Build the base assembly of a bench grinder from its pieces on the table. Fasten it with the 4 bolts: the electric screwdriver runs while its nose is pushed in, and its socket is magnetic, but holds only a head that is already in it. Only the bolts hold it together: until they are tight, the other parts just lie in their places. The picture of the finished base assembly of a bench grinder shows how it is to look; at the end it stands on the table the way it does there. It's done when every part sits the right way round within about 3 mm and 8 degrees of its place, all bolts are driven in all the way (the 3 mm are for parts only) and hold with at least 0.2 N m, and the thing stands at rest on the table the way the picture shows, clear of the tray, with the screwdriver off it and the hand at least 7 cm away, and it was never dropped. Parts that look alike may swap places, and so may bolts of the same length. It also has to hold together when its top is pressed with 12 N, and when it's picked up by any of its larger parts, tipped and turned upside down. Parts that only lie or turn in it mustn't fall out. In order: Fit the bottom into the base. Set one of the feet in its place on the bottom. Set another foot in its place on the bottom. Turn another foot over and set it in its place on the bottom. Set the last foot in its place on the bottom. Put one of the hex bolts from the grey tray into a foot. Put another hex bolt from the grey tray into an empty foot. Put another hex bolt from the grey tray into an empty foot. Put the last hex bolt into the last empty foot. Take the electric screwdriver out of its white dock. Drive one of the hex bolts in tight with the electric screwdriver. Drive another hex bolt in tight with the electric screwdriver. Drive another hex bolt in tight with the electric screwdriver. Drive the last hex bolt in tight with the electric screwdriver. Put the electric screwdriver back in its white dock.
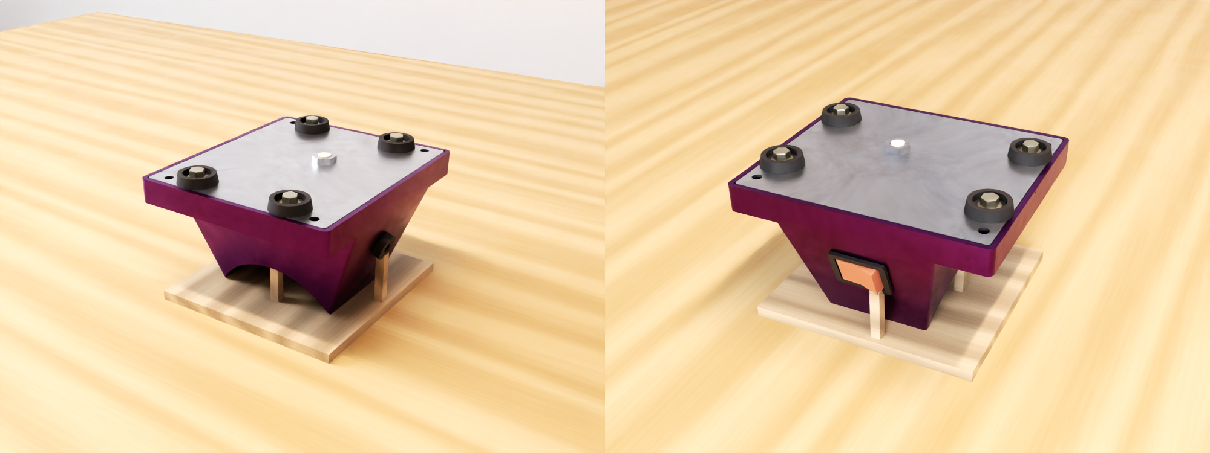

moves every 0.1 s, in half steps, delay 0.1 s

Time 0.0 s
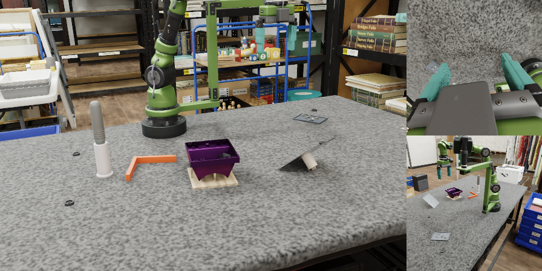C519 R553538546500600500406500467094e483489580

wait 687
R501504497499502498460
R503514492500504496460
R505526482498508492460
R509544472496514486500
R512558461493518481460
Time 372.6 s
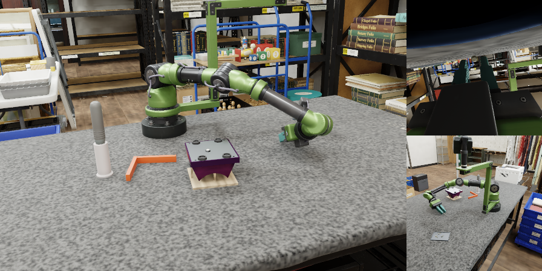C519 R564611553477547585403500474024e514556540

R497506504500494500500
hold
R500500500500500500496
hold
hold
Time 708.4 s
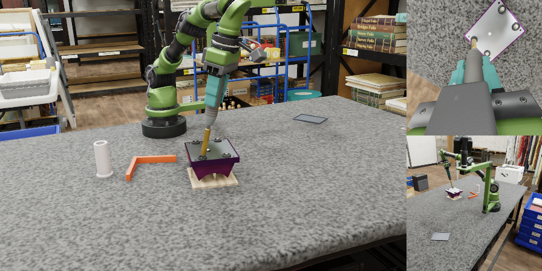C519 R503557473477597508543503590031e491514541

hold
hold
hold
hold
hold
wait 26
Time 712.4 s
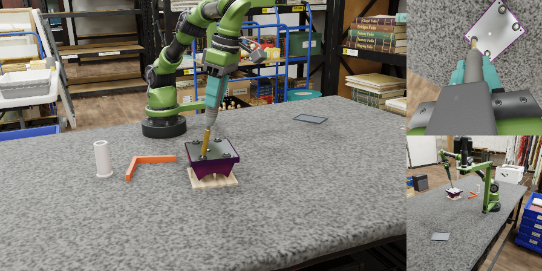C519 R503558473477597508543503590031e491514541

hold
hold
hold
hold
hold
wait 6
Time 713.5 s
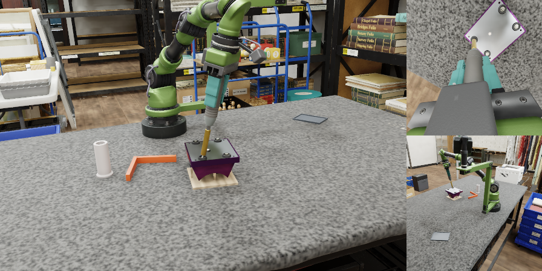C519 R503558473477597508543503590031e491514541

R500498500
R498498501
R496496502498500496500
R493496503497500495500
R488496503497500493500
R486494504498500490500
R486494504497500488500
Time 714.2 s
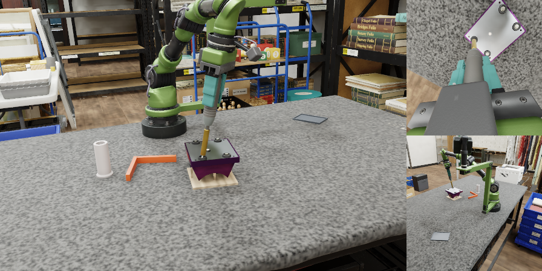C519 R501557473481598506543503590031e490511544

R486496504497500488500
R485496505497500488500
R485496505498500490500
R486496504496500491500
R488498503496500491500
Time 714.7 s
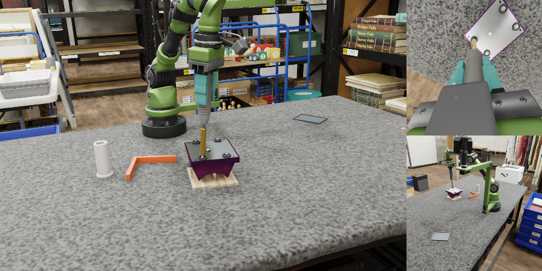C519 R497557475491600503544501590031e485504548

R488498503498500492500
R492498502499500494500
R496500500
R498500501
R500502500
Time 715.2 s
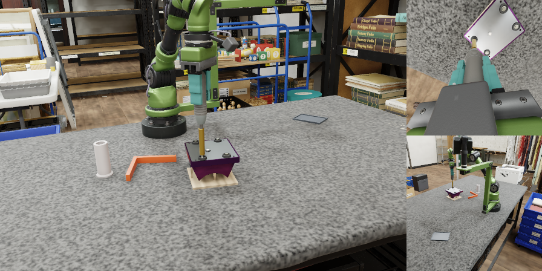C519 R495557475498600501544500590031e482501551

hold
R500500500
hold
hold
hold
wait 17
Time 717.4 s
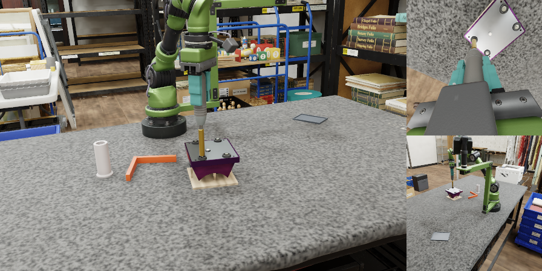C519 R495557475498600501544500590031e482501551

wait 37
R500500500
R500506500
R500512500
R498514501
R498516501
R500516500
R500518500
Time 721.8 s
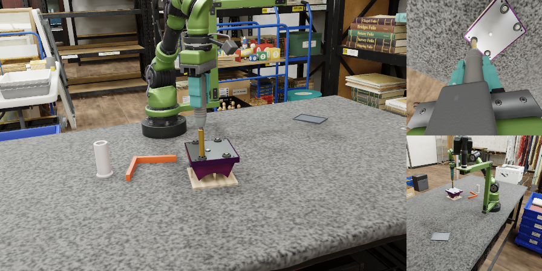C519 R495558475498600501544500590031e482501551

hold
R501520502
R500522500
hold
hold
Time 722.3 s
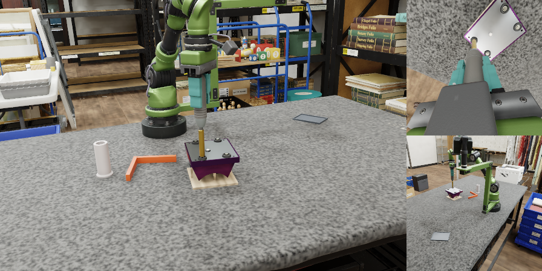C519 R495559475498600501544500590031e482501551

hold
R498522501
hold
hold
hold
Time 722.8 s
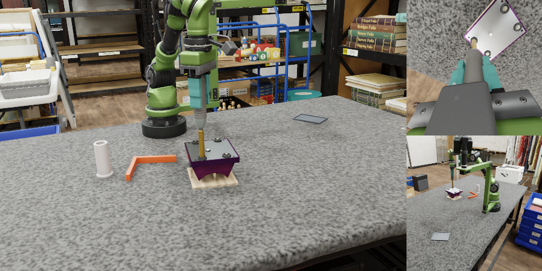C519 R495559475498600501544500590031e482501551

R500522500
hold
hold
hold
hold
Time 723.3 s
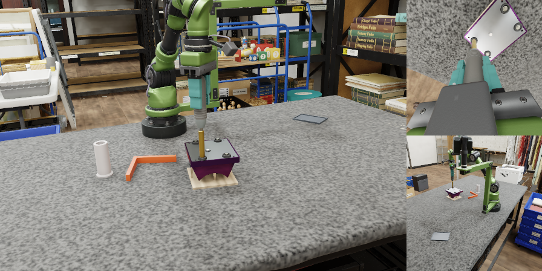C519 R495559475498600501544500590031e482501551

R501522502
hold
hold
hold
hold
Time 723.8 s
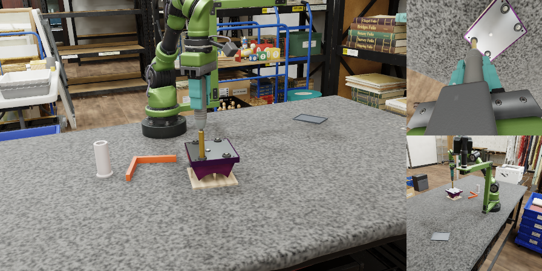C519 R495559475498600501544500590031e482501551

R498522501
hold
hold
hold
hold
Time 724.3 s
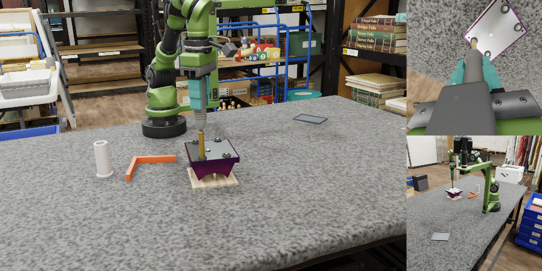C519 R495560475498600501544500590031e482501551

hold
R500522500
hold
hold
hold
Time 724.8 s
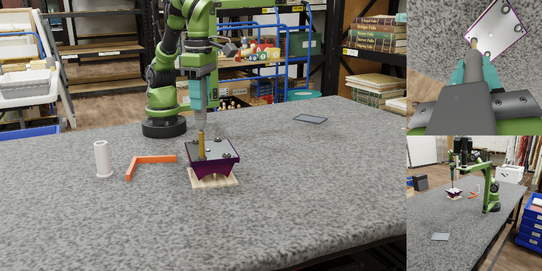C519 R495560475498600501542500591031e482501551

hold
hold
hold
hold
hold
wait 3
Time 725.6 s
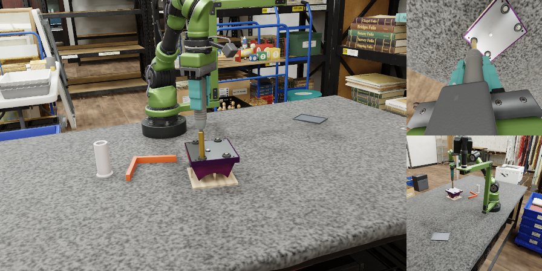C519 R495560475498600501544500590031e482501551

hold
hold
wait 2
R500506500
R499476498
R498458496
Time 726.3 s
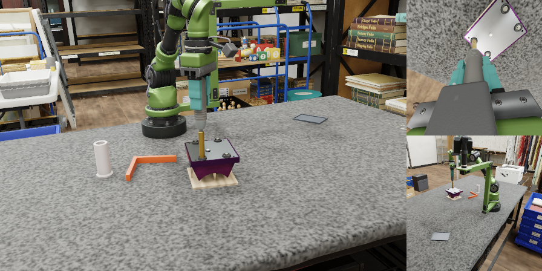C519 R495560475498600501544500590031e482501551

R498468496
hold
hold
hold
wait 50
R500494500
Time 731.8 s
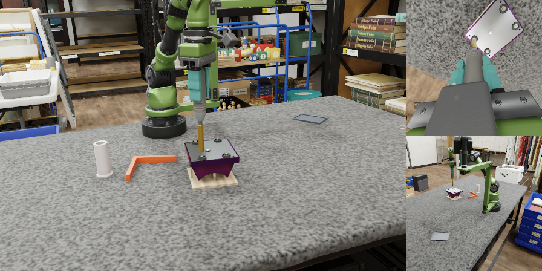C519 R494554475497600502544500590031e482501550

R500482500
R493472503
R476466509
R453468518
R431482526
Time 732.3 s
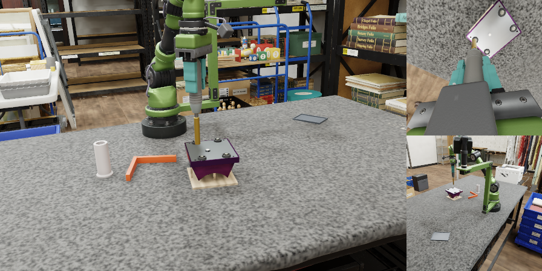C519 R491548476498600501544500590031e481500551

R415494531
R409500532
R409500532
R412502533
R412502533
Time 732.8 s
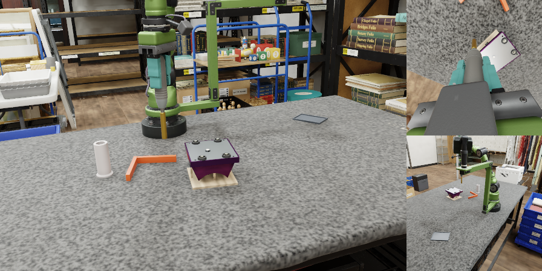C519 R468548484498600501544500590031e472492560

R410502534
R410500534
R412500533
R411502531
R411502531
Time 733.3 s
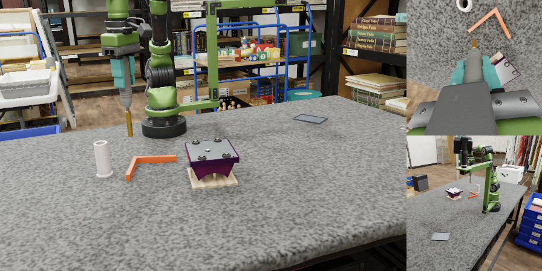C519 R444549493498600501544500590031e464488568

R415500531
R425500529
R440500522
R459500515
R477500508
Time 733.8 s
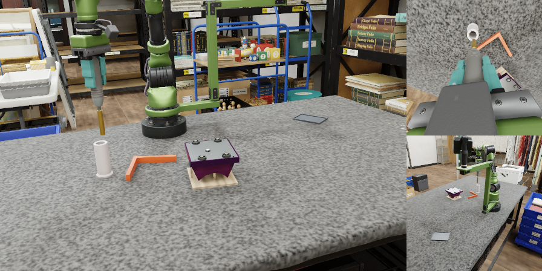C519 R424549501498600501544500590031e459487570

R490498502
hold
R500498500
hold
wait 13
R500512500
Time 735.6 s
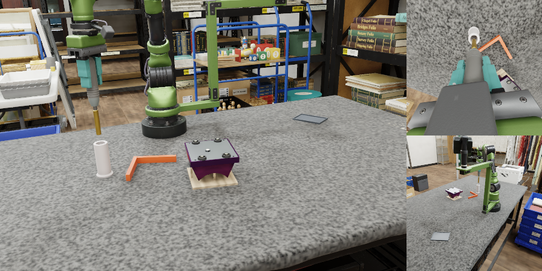C519 R422549501498600502544500590031e458487570

R500548500
R500580500
R500588500
R500578500
R500564500
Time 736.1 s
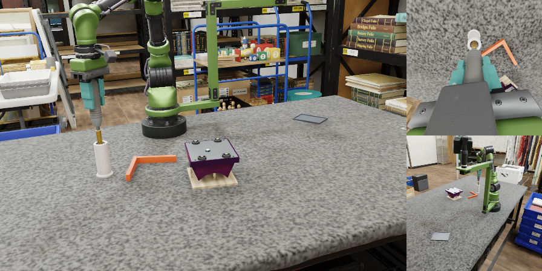C519 R422566501498600502544500590031e459488567

R500552500
R500538500
R500526500
R500516500
R503510501
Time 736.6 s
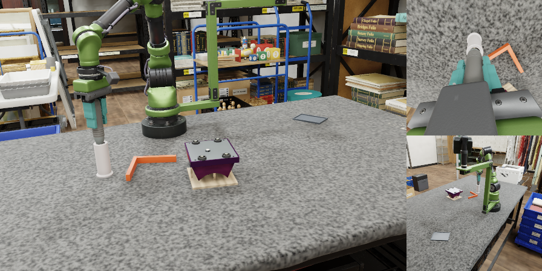C519 R422578501498600502544500590031e459490562

hold
R500500500
hold
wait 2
R500500500498500501525
hold
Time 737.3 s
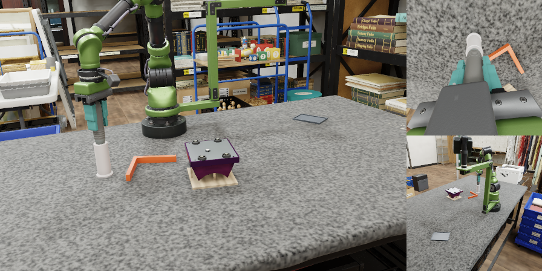C519 R423579501498600501544500590031e459490562

R500498500500500500500
hold
hold
hold
R500498500
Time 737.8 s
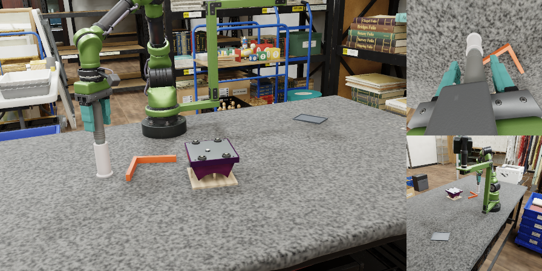C519 R423579501498600501544500590056e459490562

R500488500
R500474500
R501454497
R502434499
R502416499
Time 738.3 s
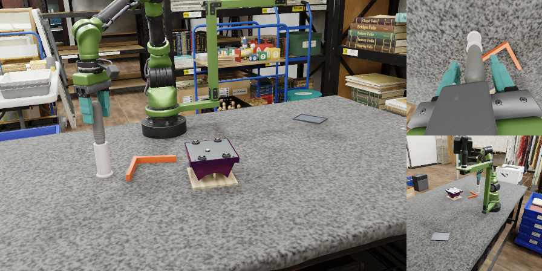C519 R423571501498600501544500590056e459489564

R502408499
R502404499
R502404499
R502414499
R502430499
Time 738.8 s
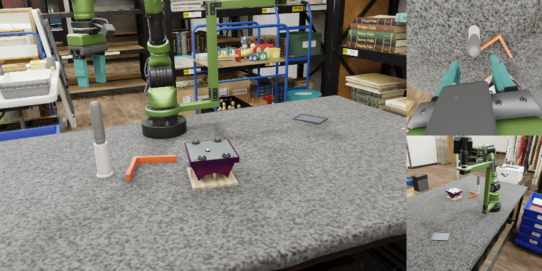C519 R423546501498600501544500590056e458487570

R502450499
R500470500
R500486500
hold
hold
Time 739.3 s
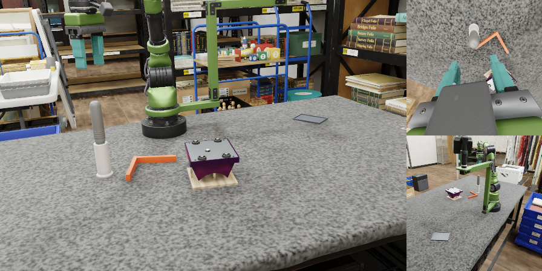C519 R423536501498600501544500590056e458487570

hold
hold
hold
hold
hold
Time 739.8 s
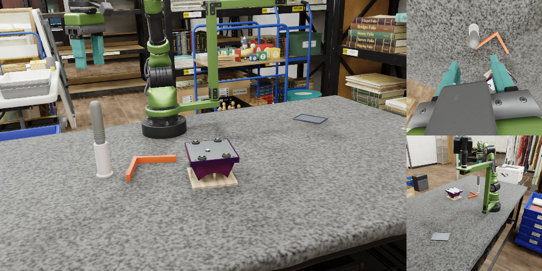C519 R423536501498600501544500590056e458487570

hold
hold
hold
hold
hold
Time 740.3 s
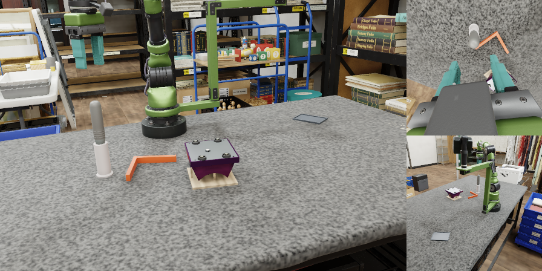C519 R423536501498600501544500590056e458487570

done
